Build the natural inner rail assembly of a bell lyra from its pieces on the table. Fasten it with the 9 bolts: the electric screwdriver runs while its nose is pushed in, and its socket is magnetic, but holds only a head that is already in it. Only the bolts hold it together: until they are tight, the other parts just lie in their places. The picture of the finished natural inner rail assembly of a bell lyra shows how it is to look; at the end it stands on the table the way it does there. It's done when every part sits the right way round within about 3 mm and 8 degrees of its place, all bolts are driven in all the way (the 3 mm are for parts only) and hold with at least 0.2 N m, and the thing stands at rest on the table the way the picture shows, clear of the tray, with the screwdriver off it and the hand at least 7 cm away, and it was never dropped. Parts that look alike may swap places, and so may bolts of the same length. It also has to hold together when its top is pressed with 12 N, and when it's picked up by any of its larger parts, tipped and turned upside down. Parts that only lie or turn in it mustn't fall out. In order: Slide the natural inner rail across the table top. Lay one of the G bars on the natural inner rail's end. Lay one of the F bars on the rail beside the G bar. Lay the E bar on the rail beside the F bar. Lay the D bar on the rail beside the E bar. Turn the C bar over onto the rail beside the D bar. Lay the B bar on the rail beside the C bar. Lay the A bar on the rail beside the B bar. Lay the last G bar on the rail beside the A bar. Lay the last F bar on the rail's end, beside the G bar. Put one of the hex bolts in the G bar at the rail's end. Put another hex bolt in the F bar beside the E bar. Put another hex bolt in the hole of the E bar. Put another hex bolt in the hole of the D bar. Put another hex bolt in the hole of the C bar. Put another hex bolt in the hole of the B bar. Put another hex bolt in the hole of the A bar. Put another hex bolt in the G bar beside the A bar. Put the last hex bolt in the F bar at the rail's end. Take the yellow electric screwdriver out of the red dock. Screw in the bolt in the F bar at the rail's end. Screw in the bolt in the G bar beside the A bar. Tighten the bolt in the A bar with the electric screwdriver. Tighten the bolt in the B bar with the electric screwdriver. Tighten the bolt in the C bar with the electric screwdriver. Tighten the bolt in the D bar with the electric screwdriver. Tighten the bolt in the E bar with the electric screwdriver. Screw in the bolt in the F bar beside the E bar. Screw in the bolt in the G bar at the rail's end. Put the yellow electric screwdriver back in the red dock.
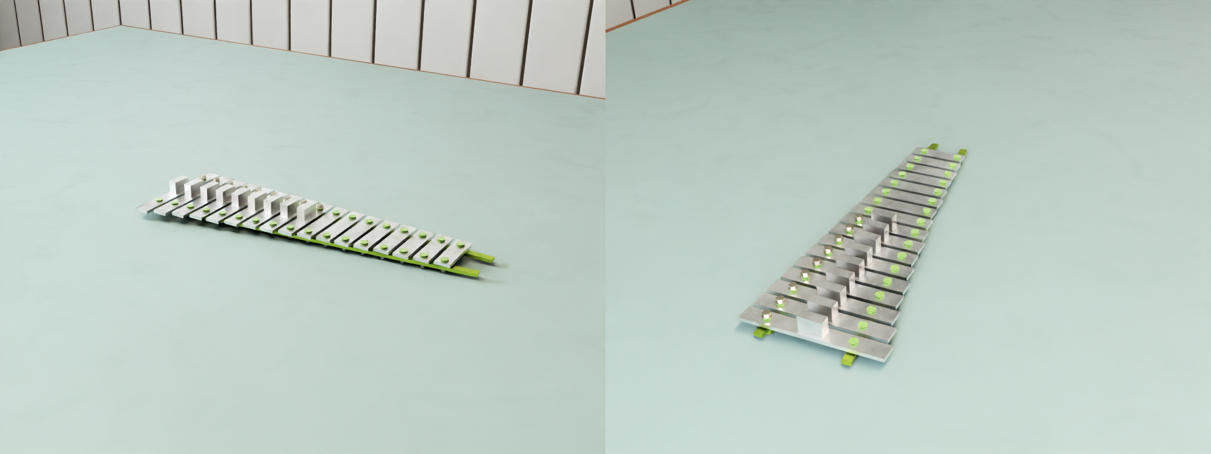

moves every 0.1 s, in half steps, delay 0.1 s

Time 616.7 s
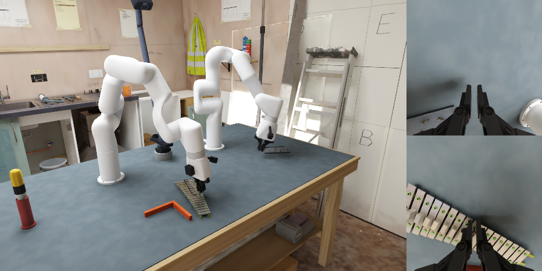C518 R501642511509599511569502428006e426519551 L588639616477597490403477495010e532511661

L553510583520462469500
L546512567516468472500
L535516555512476479500
L524516538508484484500
L516514521503492491500
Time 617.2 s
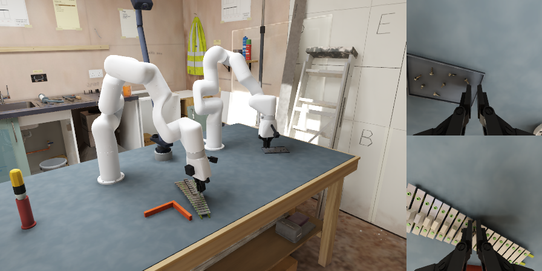C518 R501642511509599511569502428006e425519551 L599642633501600499406501467010e529511664

L507512509504496495500
hold
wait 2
L500500500
hold
hold
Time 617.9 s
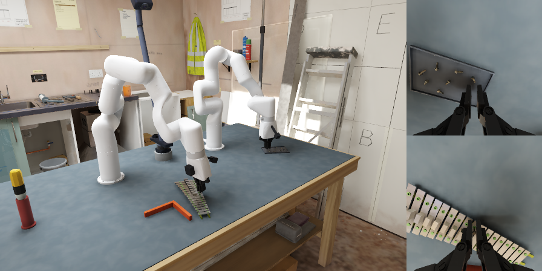C518 R501642511509599511569502428006e426519551 L600644634503600501406503465010e530511662

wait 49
R500502500
hold
R500504500
R501506498
hold
R500502500
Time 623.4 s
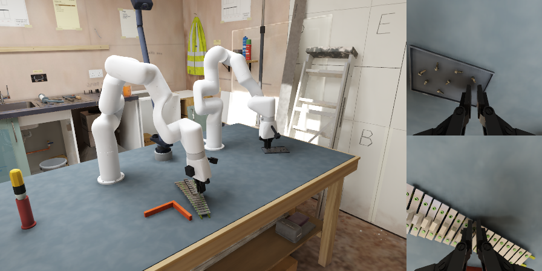C518 R501643511509599511569502427006e426519551 L600644634503600501406503465010e530511662

hold
hold
hold
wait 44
R497502501
hold
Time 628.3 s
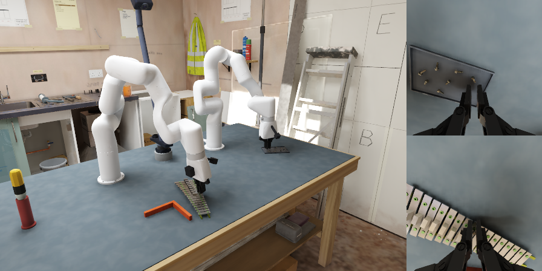C518 R501643511509599511569502428006e426519551 L600644634503600501406503465010e530511662

R497502501
R500504500
R500506500
hold
R502502501
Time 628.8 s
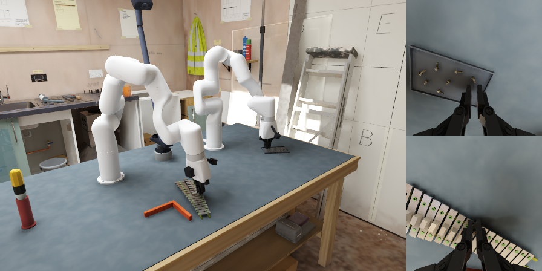C518 R501644511509599511569502428006e427520551 L600644634503600501406503465010e530511662

hold
hold
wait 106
L500502500500496500500
R498500499501500498514 L500506500500490500500
R498500499501500498504 L498512499500488500500
